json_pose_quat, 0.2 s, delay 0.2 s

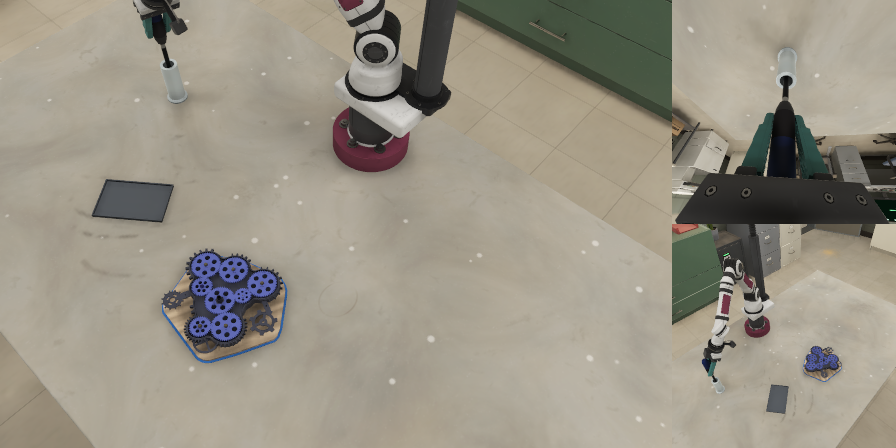R 202 -440 192, -12 -46 -88, 97 -26 0, 29. Camera 731 574 1024, -42 -39 -82, -68 73 0
{"arm": {"position": [0.202, -0.440, 0.192], "rotation": [0.150, 0.769, 0.591, -0.193], "gripper": 0.029}}

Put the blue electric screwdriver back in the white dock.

{"arm": {"position": [0.202, -0.439, 0.142], "rotation": [0.151, 0.768, 0.592, -0.192], "gripper": 0.020}}
